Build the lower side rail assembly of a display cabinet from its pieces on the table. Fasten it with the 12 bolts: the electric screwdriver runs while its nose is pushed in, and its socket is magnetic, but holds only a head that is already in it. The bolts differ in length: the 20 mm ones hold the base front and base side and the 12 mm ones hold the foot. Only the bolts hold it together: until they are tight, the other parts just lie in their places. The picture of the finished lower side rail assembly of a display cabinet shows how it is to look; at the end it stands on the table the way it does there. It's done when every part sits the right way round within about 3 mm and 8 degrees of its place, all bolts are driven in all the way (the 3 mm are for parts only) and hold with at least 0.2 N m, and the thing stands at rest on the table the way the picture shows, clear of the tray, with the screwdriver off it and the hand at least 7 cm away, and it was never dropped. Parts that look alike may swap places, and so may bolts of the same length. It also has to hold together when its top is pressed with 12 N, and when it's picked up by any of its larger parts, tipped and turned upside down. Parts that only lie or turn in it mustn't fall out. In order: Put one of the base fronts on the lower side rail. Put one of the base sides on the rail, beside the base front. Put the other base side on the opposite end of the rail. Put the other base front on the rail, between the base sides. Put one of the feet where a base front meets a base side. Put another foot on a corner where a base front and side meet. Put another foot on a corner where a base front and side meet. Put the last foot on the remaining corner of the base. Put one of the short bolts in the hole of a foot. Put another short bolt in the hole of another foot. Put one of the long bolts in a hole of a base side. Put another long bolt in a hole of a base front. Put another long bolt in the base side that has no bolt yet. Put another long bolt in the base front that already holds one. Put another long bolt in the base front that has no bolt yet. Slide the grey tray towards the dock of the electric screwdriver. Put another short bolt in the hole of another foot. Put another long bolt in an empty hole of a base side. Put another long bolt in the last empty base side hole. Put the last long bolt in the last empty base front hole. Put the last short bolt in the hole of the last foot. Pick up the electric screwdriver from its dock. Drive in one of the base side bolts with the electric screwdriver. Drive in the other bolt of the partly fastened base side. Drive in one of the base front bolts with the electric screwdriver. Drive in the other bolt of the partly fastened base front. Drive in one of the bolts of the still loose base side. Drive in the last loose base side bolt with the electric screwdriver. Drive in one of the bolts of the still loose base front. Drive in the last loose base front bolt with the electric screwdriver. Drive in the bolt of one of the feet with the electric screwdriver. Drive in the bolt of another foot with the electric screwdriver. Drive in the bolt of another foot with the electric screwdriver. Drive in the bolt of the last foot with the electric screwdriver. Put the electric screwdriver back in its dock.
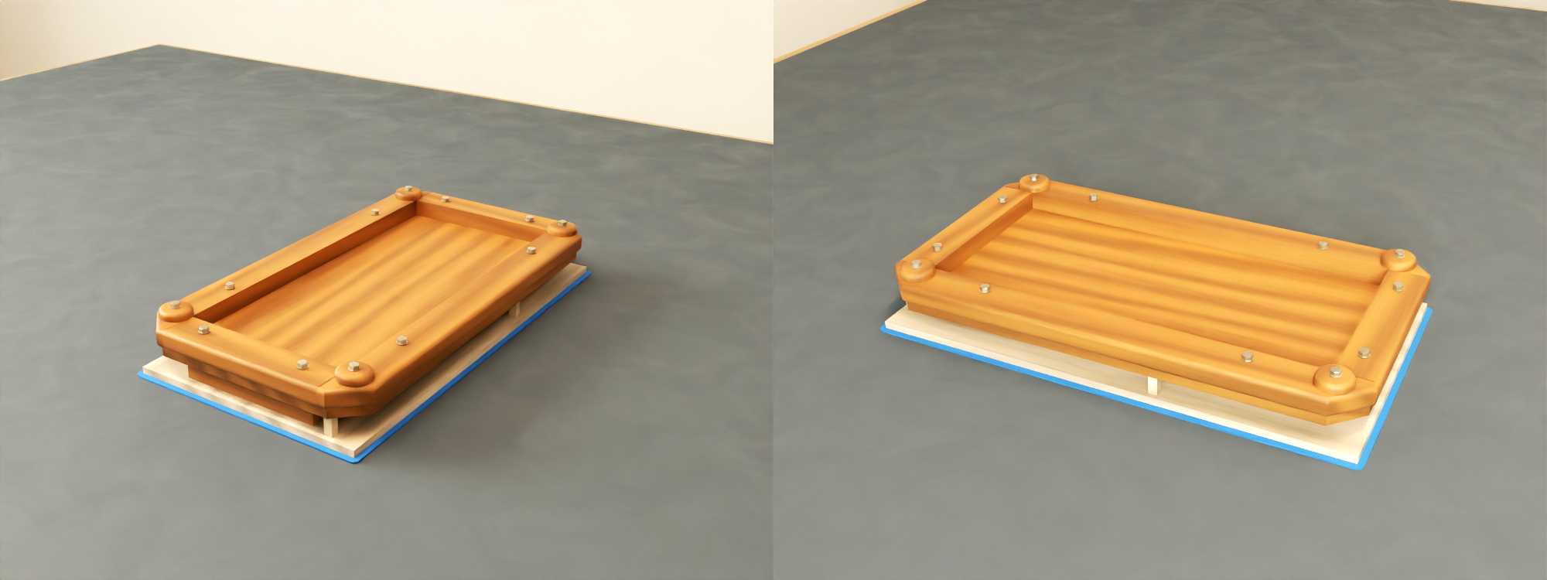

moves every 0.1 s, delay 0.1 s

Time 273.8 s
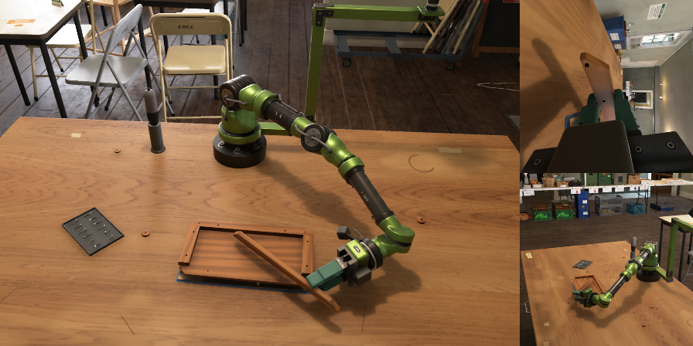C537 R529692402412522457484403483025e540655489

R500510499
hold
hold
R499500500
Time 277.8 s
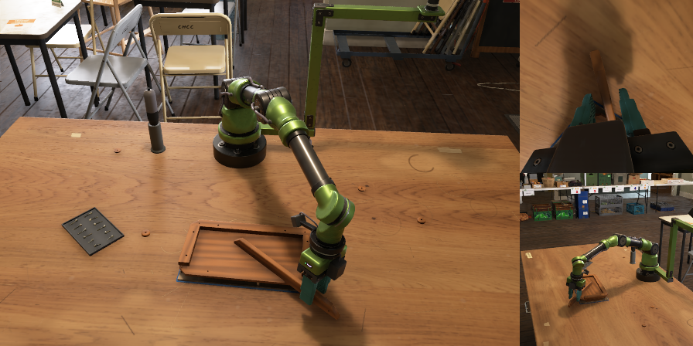C537 R531696401492600494430490429038e509625476

R500501500503499496500
hold
hold
R501500501501500500462
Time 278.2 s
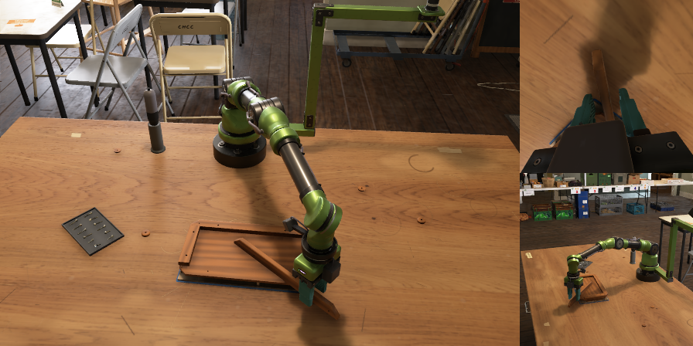C537 R531696401500600500431500428038e506629474

hold
R500500500
hold
hold
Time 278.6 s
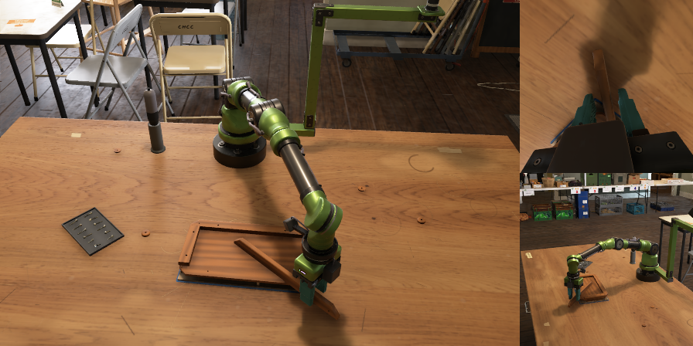C537 R531696401500600501431501428028e507630474

hold
hold
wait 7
R500500500499500501500
R500500500496500503500
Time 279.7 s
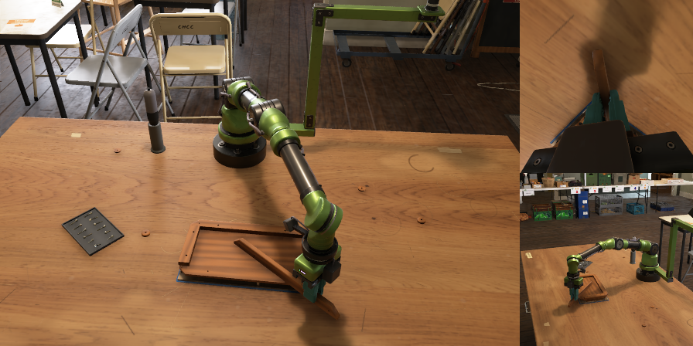C537 R531696401500600500431500428013e507630474

R500500500494500506500
R500499500491500510500
R500498501487500513500
R501498502484500516500
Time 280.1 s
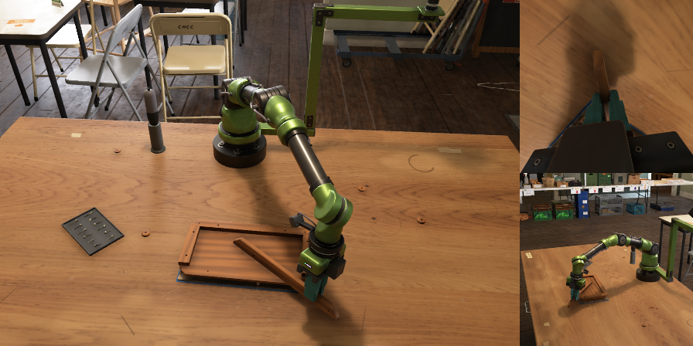C537 R531696401486598485432480429013e511620479

R501498502481500519500
R501498501479500522500
R501498501478501523500
R501500501478501522500
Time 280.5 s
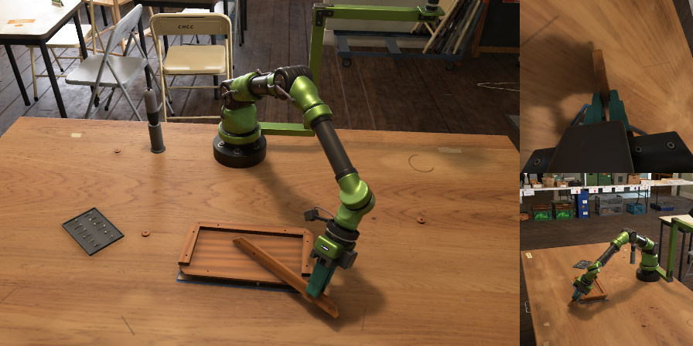C537 R531695402462583460443444440013e521614487

R501502501478500522500
R502502501480500521500
R502502502482500518500e529529512
R502502501485500515500e518526506
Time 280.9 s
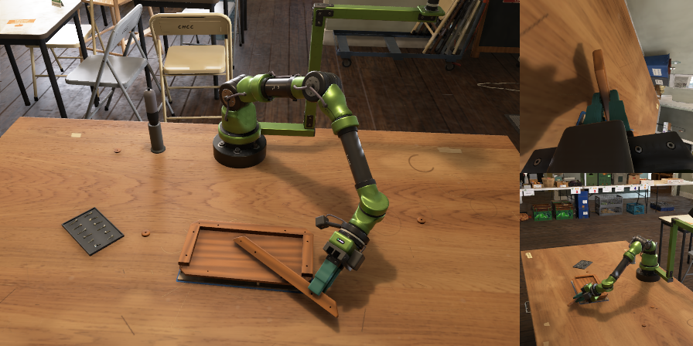C537 R532696402439546436468411467013e542625498

R501502501488500512500e512524502
R501502501492500508500
R501501501495500505500e503510499
R500501500497500503500
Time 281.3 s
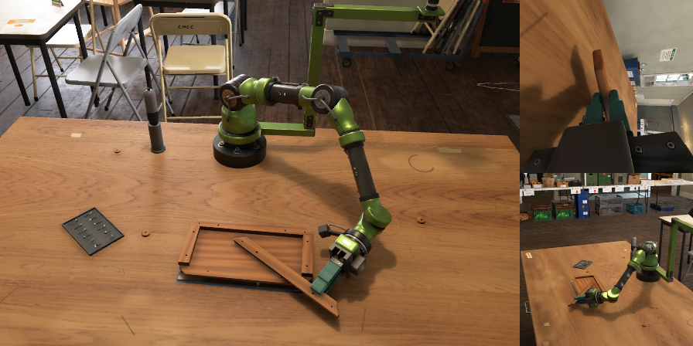C537 R533697403434528430480404480013e546633499

R499501500499500502500
R500500500499500501500e498501497
hold
hold
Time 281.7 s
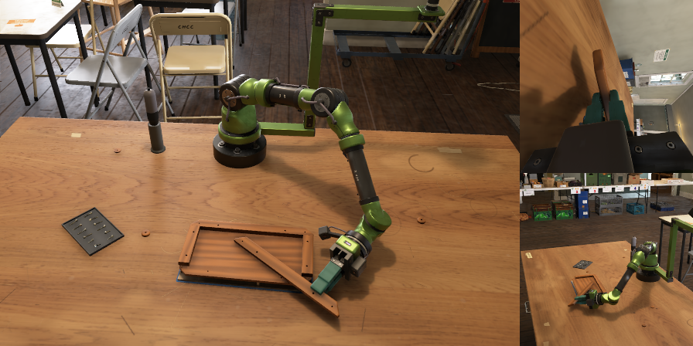C537 R533697403434526430482403482013e545634498

R500500500
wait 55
R500500500500500500517
hold
hold
hold
hold
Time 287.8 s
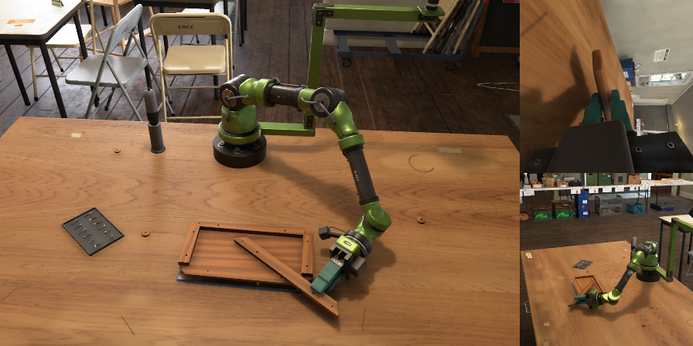C537 R533697403434526430482403481029e545633498

hold
R500500501501500499507
R503498504503500497500
R506497506506500494506
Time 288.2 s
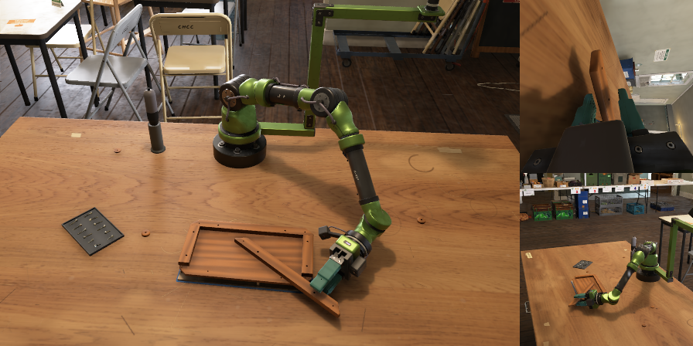C537 R533697403434528430481404480037e545632498

R505497504512501488500
R502497502517501483500
R500496501520500480500
R501496501522500479500
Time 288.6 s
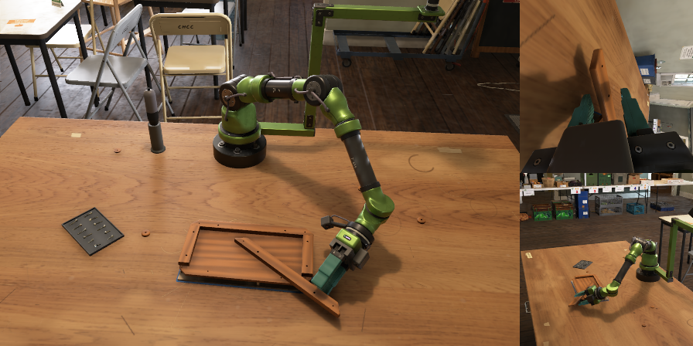C537 R534696405442554439462416461043e534618494

R501495500522500478500
R500494499521500478504
R498493498521500478500
R498494497522500478500
